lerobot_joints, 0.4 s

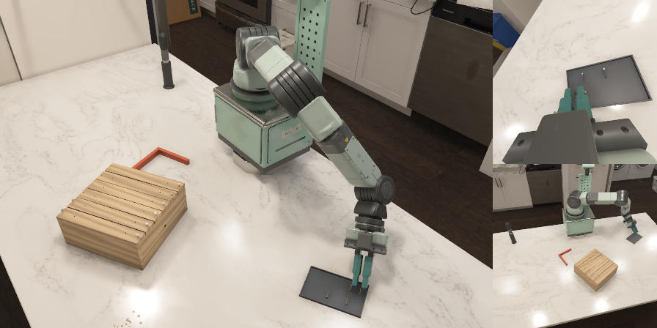R joints -61 76 37 94 -125 63 149, 149 556 35, 57 44 -69, 49 -86 -14, 11. Camera 762 914 913, -48 -62 -62, -79 61 0
{"j1.pos": -60.9, "j2.pos": 76.1, "j3.pos": 36.8, "j4.pos": 94.4, "j5.pos": -125.4, "j6.pos": 63.0, "j7.pos": 149.0, "grip.pos": 12}

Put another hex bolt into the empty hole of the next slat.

{"j1.pos": -61.5, "j2.pos": 77.4, "j3.pos": 36.4, "j4.pos": 93.2, "j5.pos": -126.2, "j6.pos": 62.6, "j7.pos": 149.1, "grip.pos": 12}
